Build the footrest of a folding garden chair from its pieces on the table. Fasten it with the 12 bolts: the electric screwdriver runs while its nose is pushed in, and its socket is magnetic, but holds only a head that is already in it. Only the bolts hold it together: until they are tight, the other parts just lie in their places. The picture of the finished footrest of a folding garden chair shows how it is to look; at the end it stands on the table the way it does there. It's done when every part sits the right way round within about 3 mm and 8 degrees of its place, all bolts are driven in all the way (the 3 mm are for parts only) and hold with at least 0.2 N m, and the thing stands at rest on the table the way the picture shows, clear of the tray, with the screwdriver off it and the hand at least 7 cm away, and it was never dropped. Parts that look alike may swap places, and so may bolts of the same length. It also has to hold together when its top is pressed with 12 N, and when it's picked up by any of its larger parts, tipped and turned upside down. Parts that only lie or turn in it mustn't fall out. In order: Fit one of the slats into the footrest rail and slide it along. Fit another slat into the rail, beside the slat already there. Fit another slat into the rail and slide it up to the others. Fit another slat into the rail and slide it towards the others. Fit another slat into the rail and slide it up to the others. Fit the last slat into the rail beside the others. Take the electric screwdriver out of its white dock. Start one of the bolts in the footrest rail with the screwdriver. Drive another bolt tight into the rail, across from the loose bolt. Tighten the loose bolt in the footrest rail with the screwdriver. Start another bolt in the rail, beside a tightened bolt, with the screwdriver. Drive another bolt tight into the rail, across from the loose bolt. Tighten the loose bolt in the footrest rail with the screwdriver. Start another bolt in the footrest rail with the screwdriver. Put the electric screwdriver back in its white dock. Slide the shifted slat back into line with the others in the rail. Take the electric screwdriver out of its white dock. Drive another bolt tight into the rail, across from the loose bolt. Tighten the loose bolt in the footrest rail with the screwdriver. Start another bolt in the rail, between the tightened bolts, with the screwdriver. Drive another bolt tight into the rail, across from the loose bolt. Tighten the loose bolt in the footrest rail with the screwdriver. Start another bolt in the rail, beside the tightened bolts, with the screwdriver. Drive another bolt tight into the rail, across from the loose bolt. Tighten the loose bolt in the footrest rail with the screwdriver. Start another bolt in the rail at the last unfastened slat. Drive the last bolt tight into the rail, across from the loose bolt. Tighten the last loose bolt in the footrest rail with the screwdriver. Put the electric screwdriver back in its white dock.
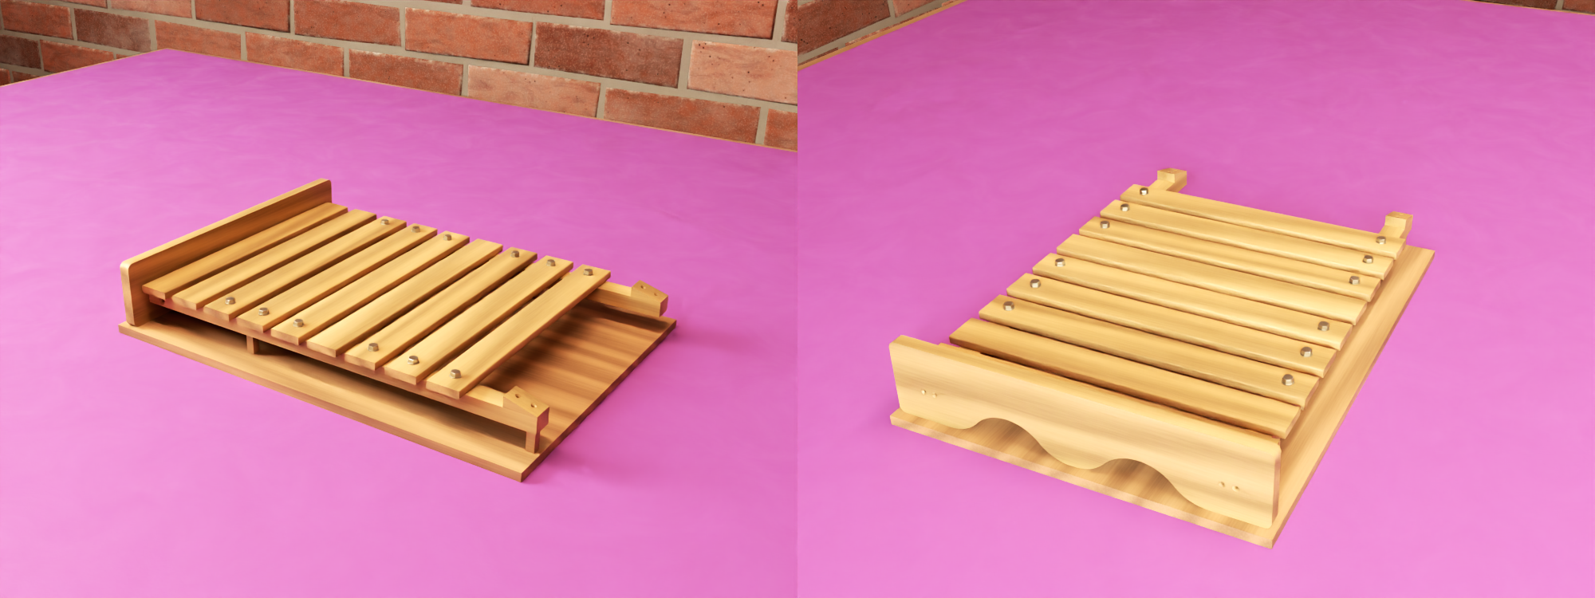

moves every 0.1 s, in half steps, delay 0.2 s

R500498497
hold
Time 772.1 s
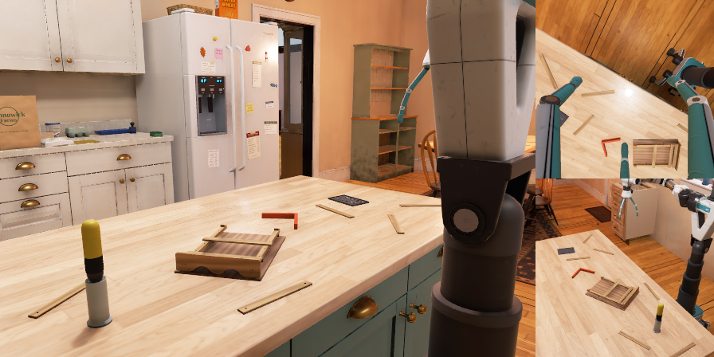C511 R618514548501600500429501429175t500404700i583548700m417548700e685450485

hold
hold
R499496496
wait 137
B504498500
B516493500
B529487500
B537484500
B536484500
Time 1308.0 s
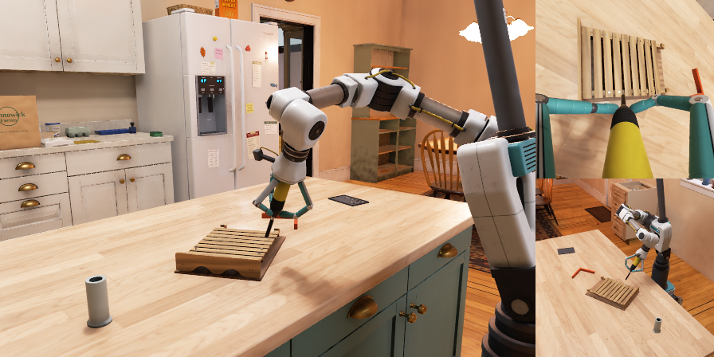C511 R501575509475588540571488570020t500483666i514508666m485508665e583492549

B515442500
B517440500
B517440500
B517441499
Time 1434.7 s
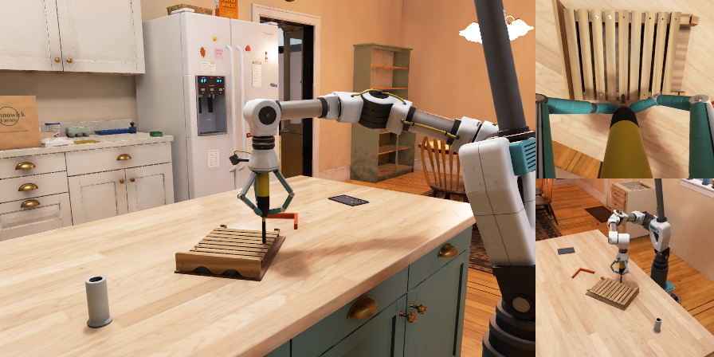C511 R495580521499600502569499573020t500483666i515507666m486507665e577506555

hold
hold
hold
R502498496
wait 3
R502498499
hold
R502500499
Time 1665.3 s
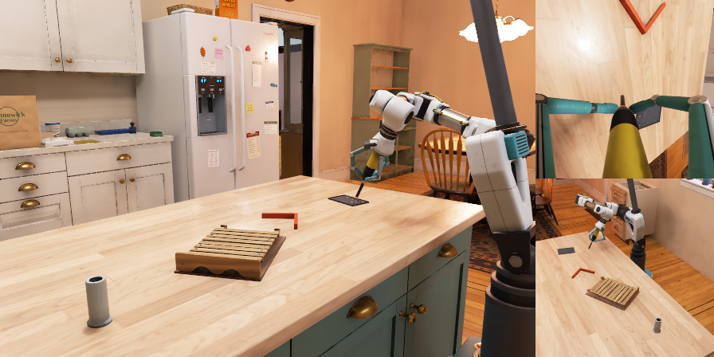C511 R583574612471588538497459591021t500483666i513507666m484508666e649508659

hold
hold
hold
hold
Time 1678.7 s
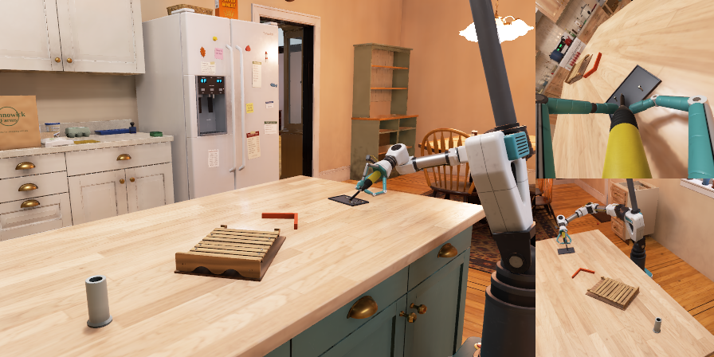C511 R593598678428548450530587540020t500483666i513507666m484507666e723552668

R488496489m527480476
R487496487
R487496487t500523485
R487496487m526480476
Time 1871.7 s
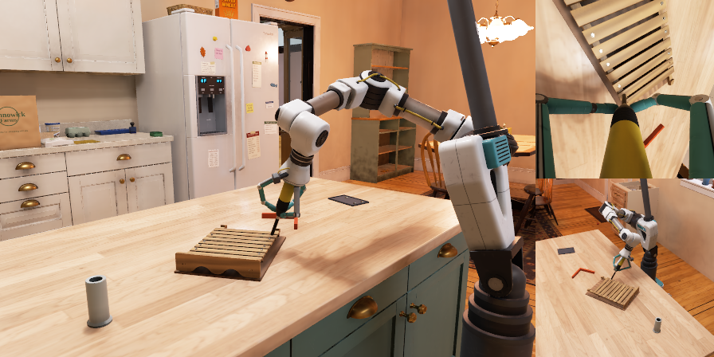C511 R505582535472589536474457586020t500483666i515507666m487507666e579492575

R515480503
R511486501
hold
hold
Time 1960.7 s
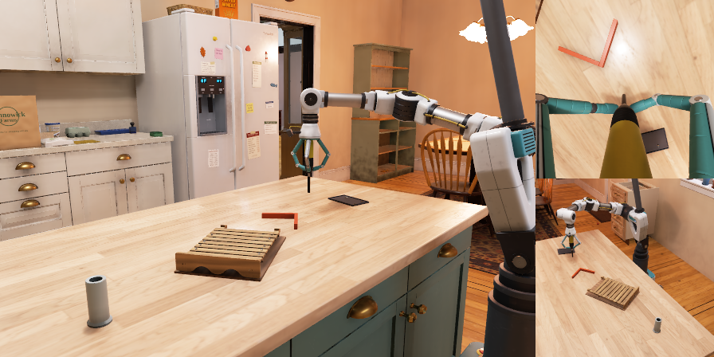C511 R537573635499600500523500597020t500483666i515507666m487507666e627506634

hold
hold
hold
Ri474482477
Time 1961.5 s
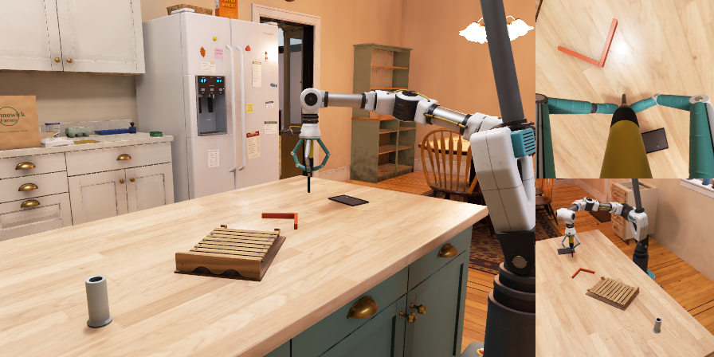C511 R537573635499600500523500597020t500483666i515507666m487507666e627506634

hold
hold
hold
hold
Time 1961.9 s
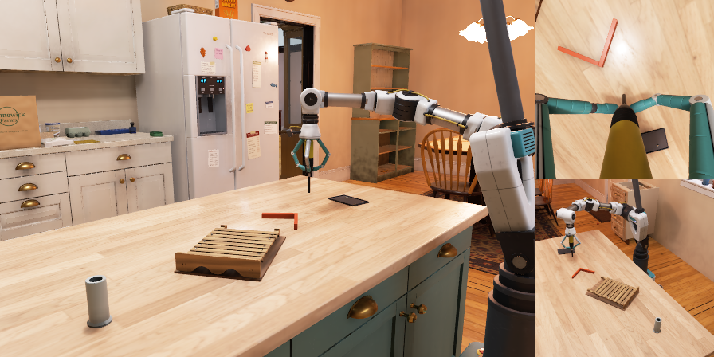C511 R537573635499600500523500597020t500483666i515507666m487507666e628506635

hold
hold
Rm519488486
hold
hold
hold
Rm519489486
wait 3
R503494497
R514488501500510500500
R528480508500522500500
R557478518500536500500
R583482527500544500500
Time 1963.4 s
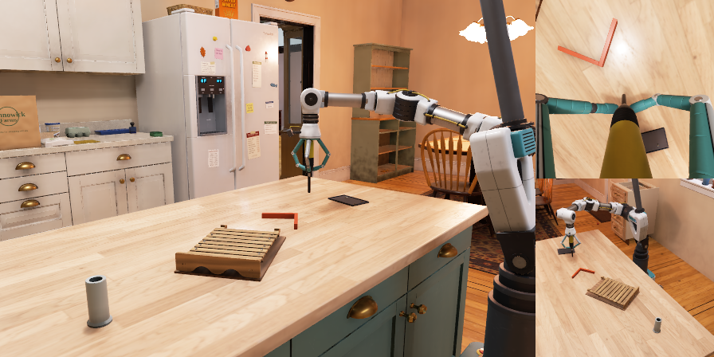C511 R538572636499600500524500597020t500483666i515507666m487507666e628506635

R606492536500548500500
R614502540500548500500
R616512539500548500500
R613518538499546498500
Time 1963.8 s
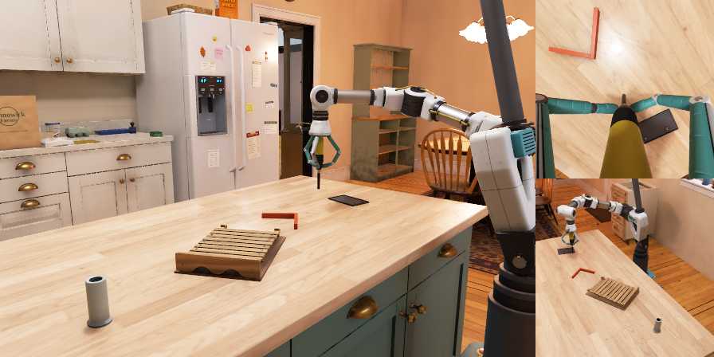C511 R549570640499600501546500589020t500483666i515507666m487507666e640502643

R609524537499546498500e601504546
R608530535499544498500
R602536532500546497500
R595540530500548497500
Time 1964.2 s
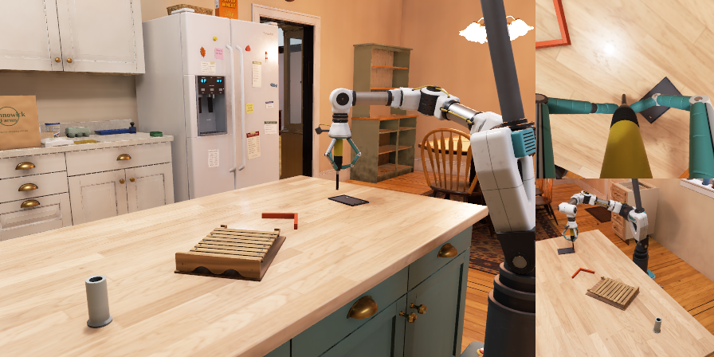C511 R569573647498600501568500573020t500483666i515507666m487507666e659502653

R576540522499542498500
R553536516500534500500
R528522508500520500500
hold
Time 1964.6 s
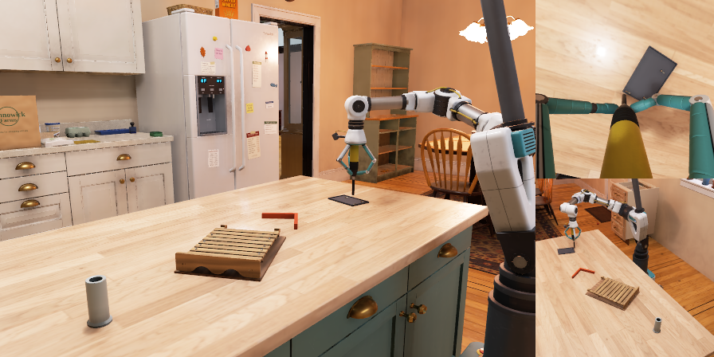C511 R586582653499600501587500550020t500483666i515507666m487507666e676505659

hold
hold
hold
hold
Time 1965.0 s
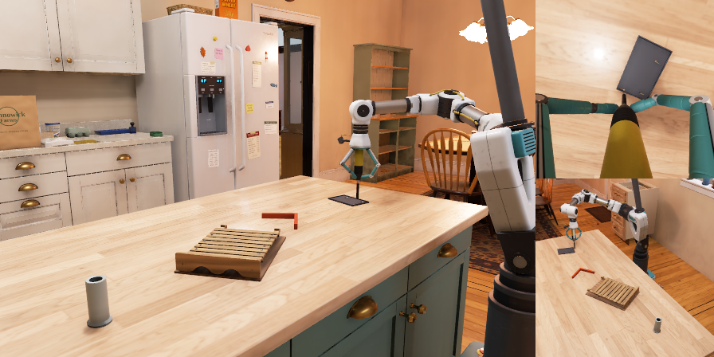C511 R588584654499600501590500544020t500483666i515507666m487507666e677506660

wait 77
R500496497500502500500
R499498498500504500500
R497502500500506500500
R497504500502508499500
R496506501502508499500
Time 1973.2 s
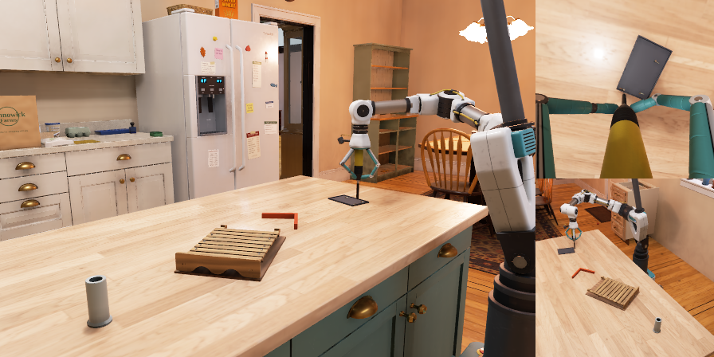C511 R588584654499600501590500543020t500483666i515507666m487507666e677506660

R496506501500510500500
R496506501501508502500
R494506499501508502500
R494506500501508502500
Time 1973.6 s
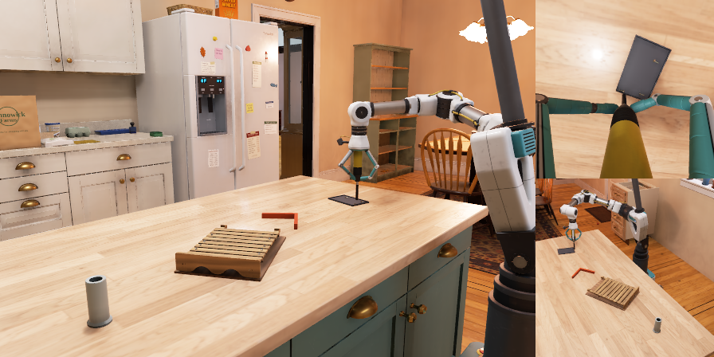C511 R587586655500600501592500539020t500483666i515507666m487507666e676506660

R494506500500510500500
R497506500
R499504498500506500500
R497502497
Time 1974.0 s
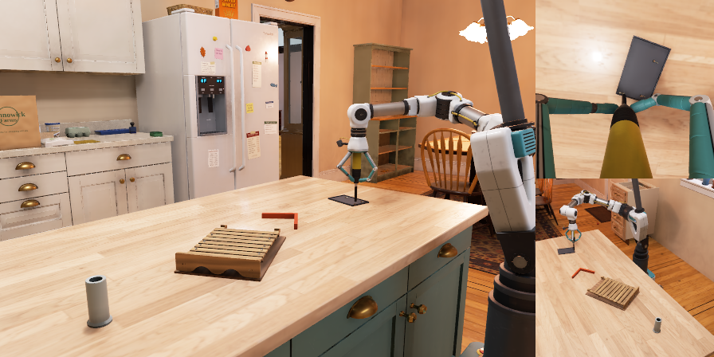C511 R587588656500600501594500534020t500483666i515507666m487507666e675507660

R499500496
R500500497
R500500497
hold
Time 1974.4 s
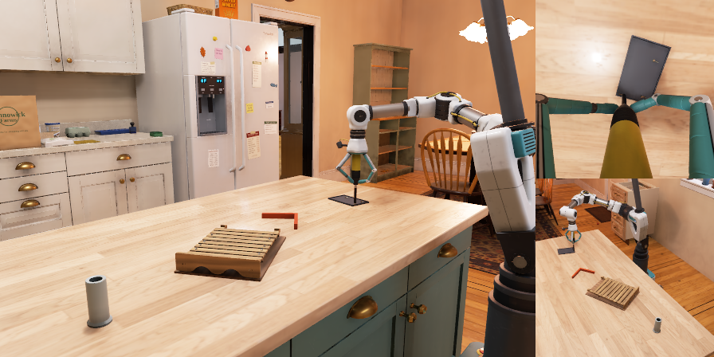C511 R586589656500600501595500532020t500483666i515507666m487507666e675508660

R500500497
R500502497
R500496497
Ri474481477
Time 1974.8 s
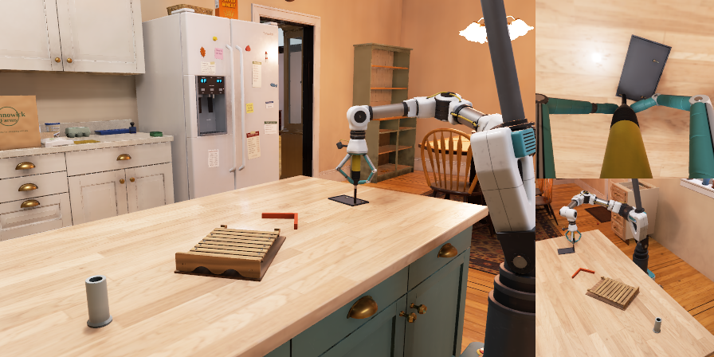C511 R586590656499600501595500532020t500483666i515507666m487507666e675508660

hold
hold
hold
hold
hold
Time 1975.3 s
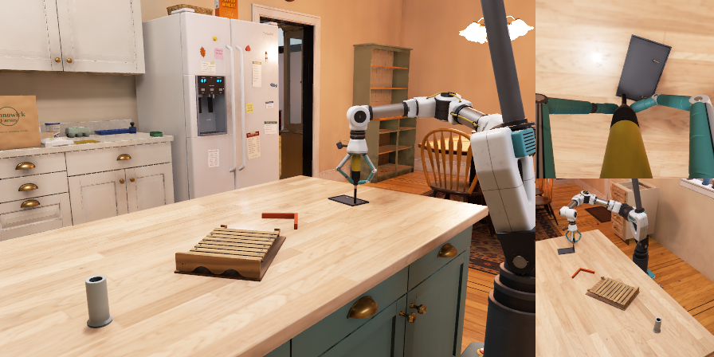C511 R586590656500600501595500532020t500483666i515507666m487507666e675508660

R499496498
R498498501500502500500
R498498504500506500500
R497498505500508500500i473481476
R497498505502510499500
R495498507502510499500
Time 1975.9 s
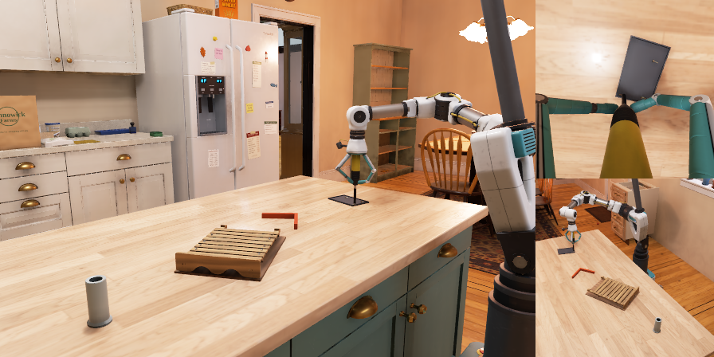C511 R586590656500600501595500530020t500483666i515507666m487507666e675508660

R496498508502510499500i474482477
R496498508501510502500
R498498507501510502500
R498498507i473481476
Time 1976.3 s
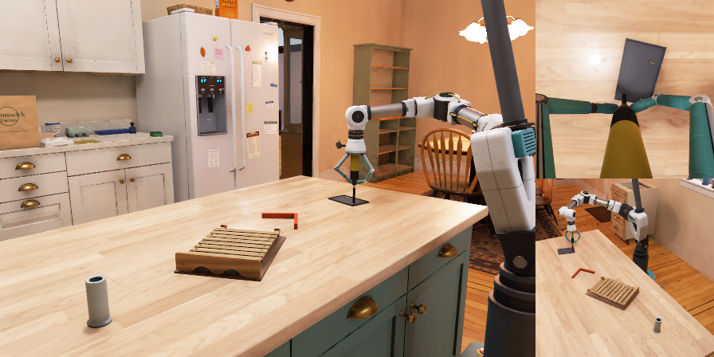C511 R585590658500600501597499524020t500483666i515507666m487507666e674508660

R498498504500506500500
hold
R500496497i474482477
R500494497
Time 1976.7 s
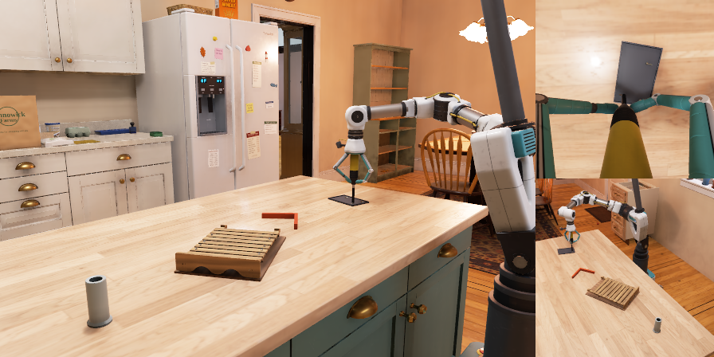C511 R585590659500600501598500520020t500483666i515507666m487507666e673508660

R503490495
R505484491
R508480485
R510480484
R510484484
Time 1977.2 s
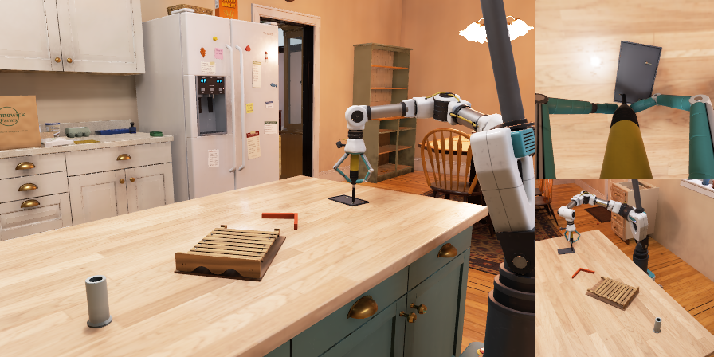C511 R585589659500600501598500520020t500483666i515507666m487507666e674508660

hold
hold
hold
hold
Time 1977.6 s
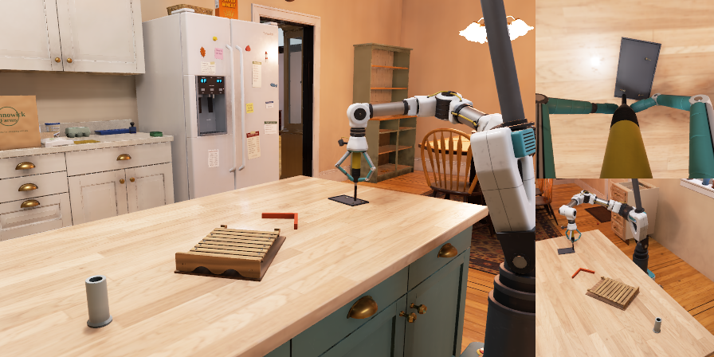C511 R587587657500600502598500520020t500483666i515507666m487507666e675507660

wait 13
R503492500500498503500
R509488505493496511500
R519484510488492523500
R530486517480488535500
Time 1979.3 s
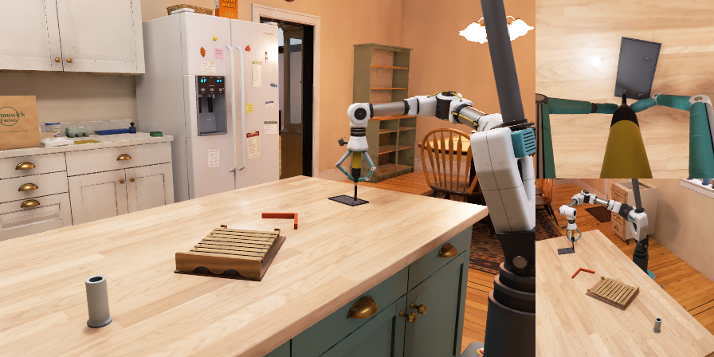C511 R587587657498600501598502521020t500483666i515507666m487507666e677507660

R539490522476484546500
R543498527471482556500
R546508527470480561500
R546516527470480564500e649590488
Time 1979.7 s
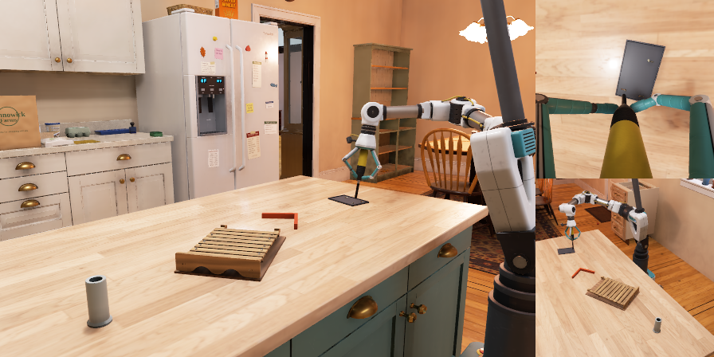C511 R591585660475596486592528527020t500483666i515507666m487507666e698516664

R545524525473482567500
R541532523476484567500
R536542522477486566500
R531546521480488561500
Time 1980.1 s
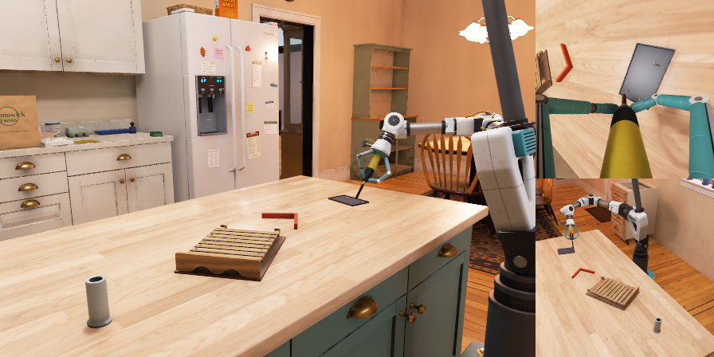C511 R595588662448580469575560529020t500483666i515507666m487507666e716527662

R524546519484492553500
R517538514488494542500
R511526507493496529500
R505514503
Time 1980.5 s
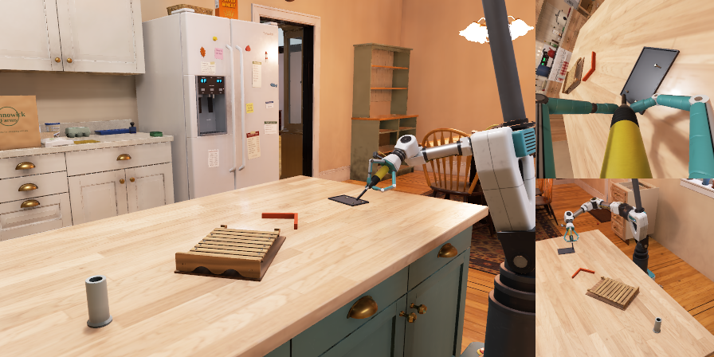C511 R599595665427552456546585525020t500483666i515507666m487507666e732542656

hold
hold
hold
hold
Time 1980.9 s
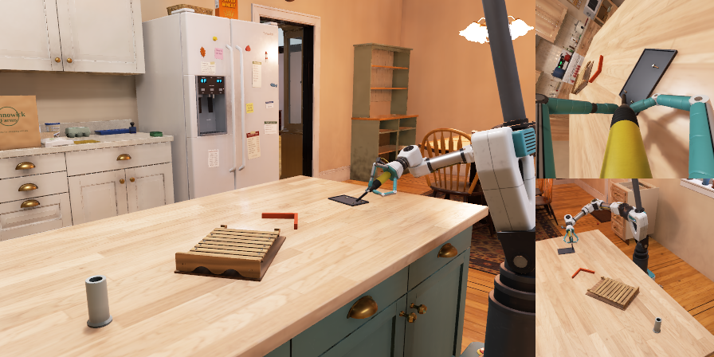C511 R600596666424546455539589524020t500483666i515507666m487507666e733544656

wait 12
R499496498497502497500i473482477
R497496500492504494500
R495498504485506489500
R494500508480508485500
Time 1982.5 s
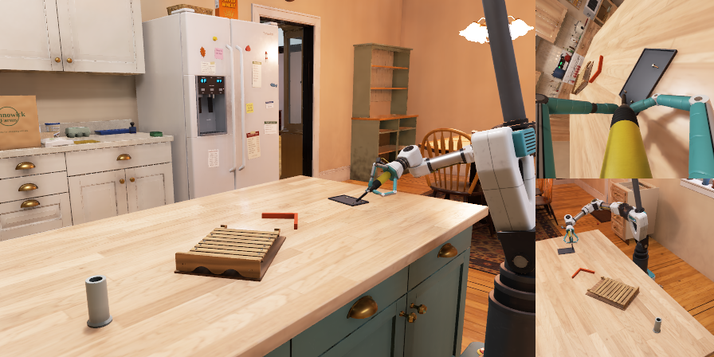C511 R600597666424546454540589522020t500483666i515507666m487507666e733544656

R495500509480508485500
R495500507484506487500
R498498504489504491500
hold
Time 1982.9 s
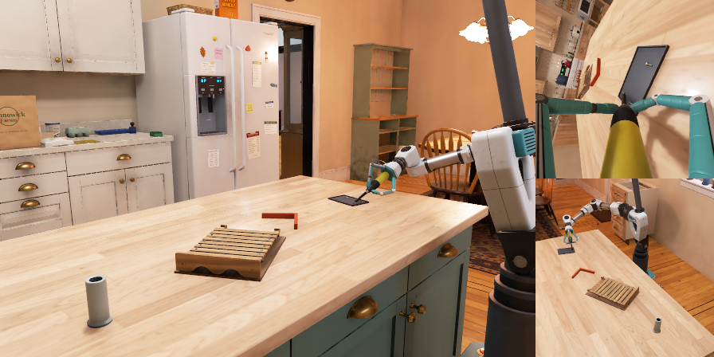C511 R599597668425546452548587509020t500483666i515507666m487507666e729544657

hold
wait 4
R500498497
R500500497
R500504497
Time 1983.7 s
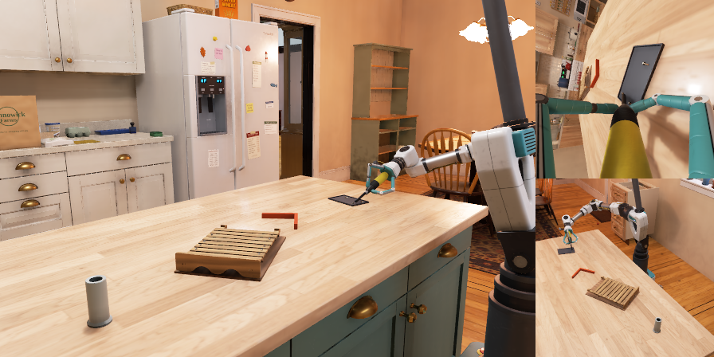C511 R599598668426546452549587507020t500483666i515507666m487507666e729544657

R500506497
R500506497
R500506497
R500494497
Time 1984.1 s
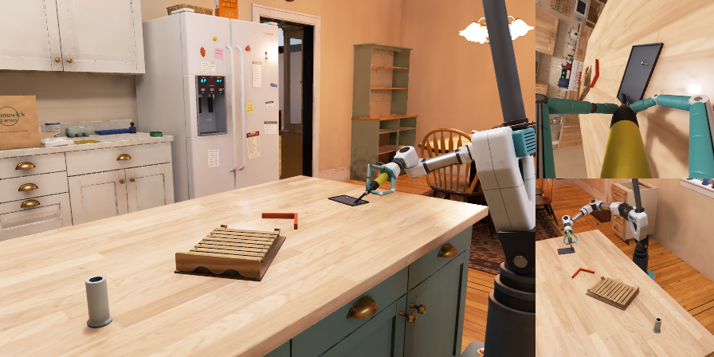C511 R598598668425546452549587507019t500483666i515507666m487507666e728545657

Rt500522485
hold
Ri474482477
hold
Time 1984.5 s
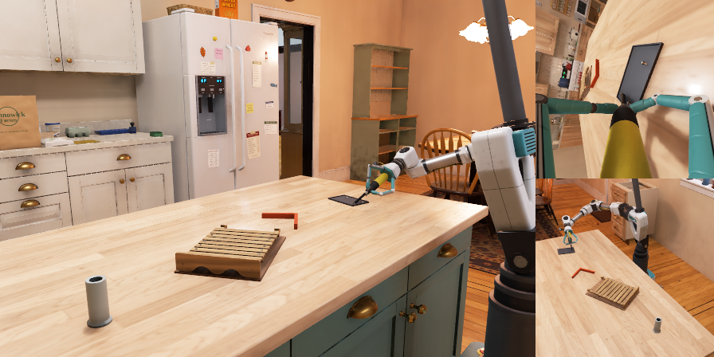C511 R598598668425546451549587506019t500483666i515507666m487507666e729545657

hold
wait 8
R497496497
hold
R493496495
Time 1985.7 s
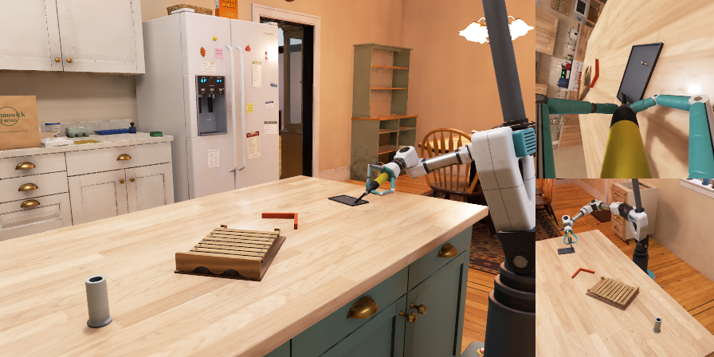C511 R598598668426546452549587507019t500483666i515507666m487507666e728545657

R491496492
R488496489
R488496489
R488496489
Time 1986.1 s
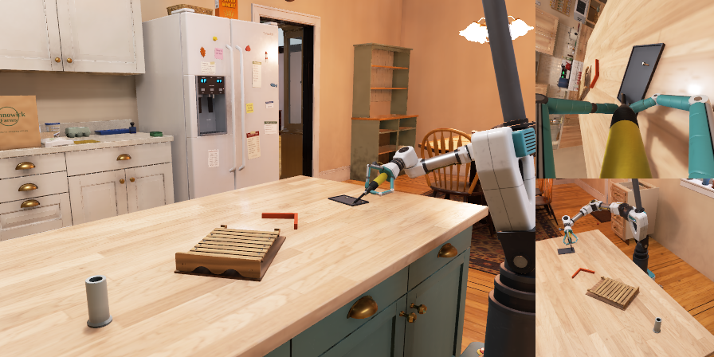C511 R597598668426546452549587507019t500483666i515507666m487507666e728545658

R488496489
R488496489
R492496491
R494496492
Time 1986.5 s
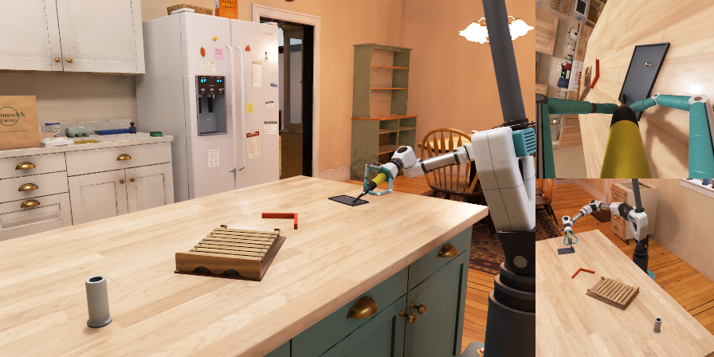C511 R595598666426546452549587507019t500483666i515507666m487507666e727545658

R496496493
hold
Rt500522485
R502496499496504495500i475482478
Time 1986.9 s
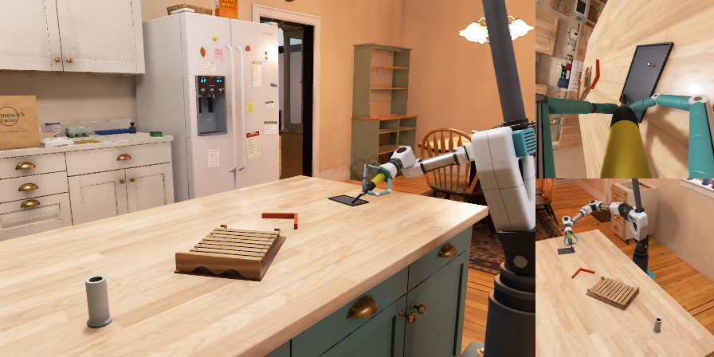C511 R594598666426546452549587507019t500483666i515507666m487507666e726545658

R506496500487510490500
R506496500485510489500i474482477
hold
R500494497
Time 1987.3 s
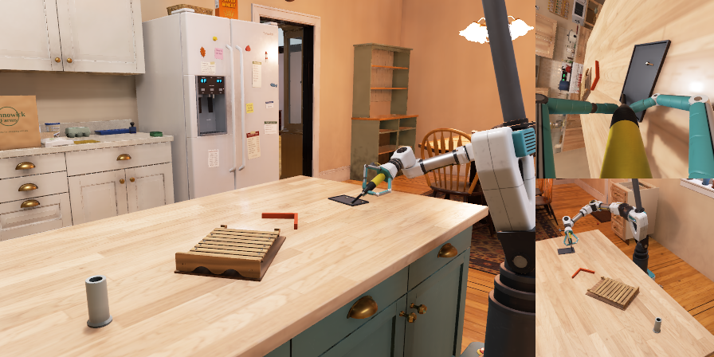C511 R595598666425546452552585500019t500483666i515507666m487507666e727545658

R496494495
R495496494
Ri475482478
R498494494
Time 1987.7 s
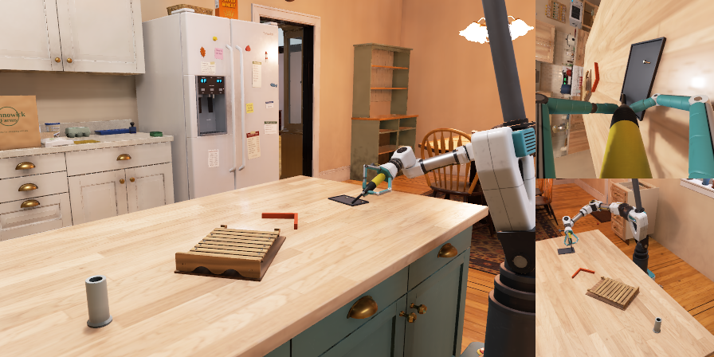C511 R594598666426546452554584498019t500483666i515507666m487507666e726545658

R499492496i474482477
hold
R497490497i474482478
R500492497
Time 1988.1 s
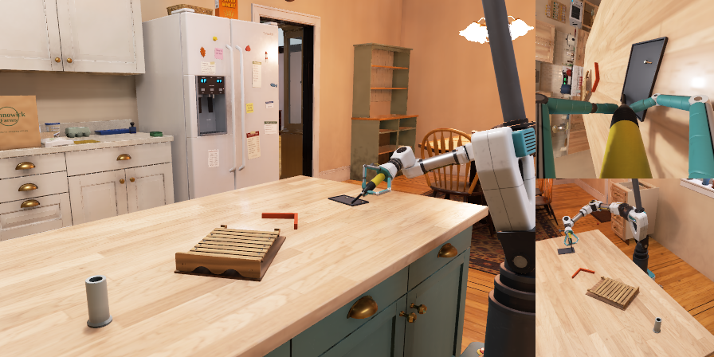C511 R594598665425546452554584498019t500483666i515507666m487507666e726545658

R502492499
R504492499
R507492502
R508490501
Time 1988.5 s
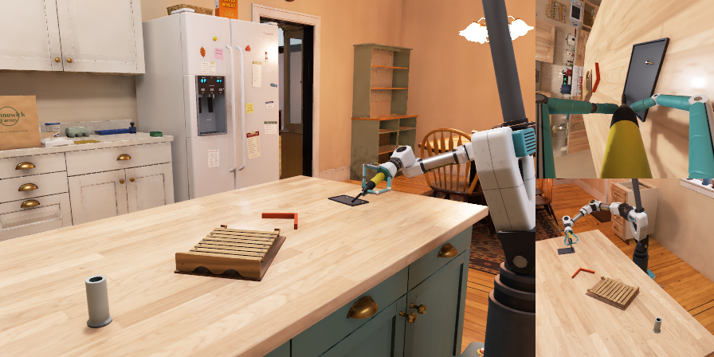C511 R594597665426546452554584498019t500483666i515507666m487507666e726545658

R512488498
R512486493
R512486490
R509490489
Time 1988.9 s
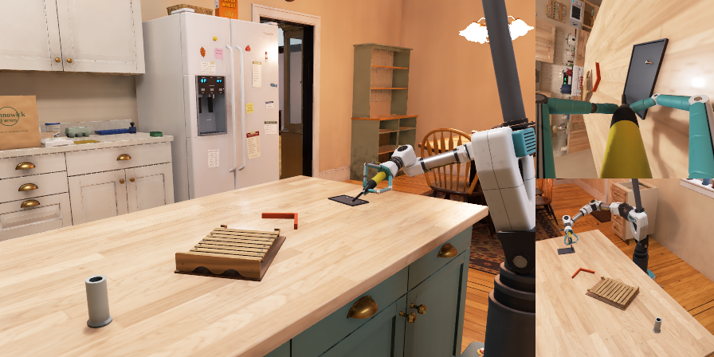C511 R596596666425546452554584498019t500483666i515507666m487507666e728544658

hold
hold
hold
hold
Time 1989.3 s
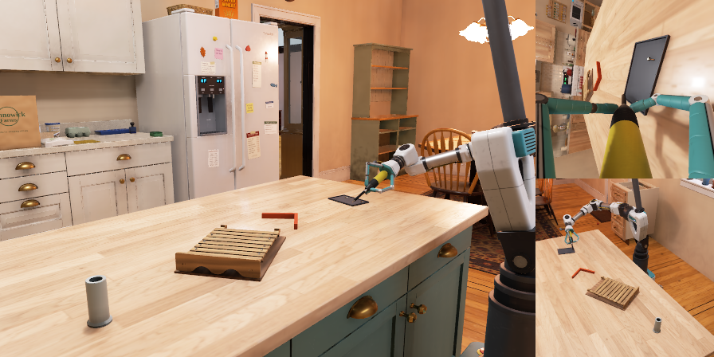C511 R597595665425546452554584498019t500483666i515507666m487507666e729544657

hold
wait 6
Ri474482477
hold
hold
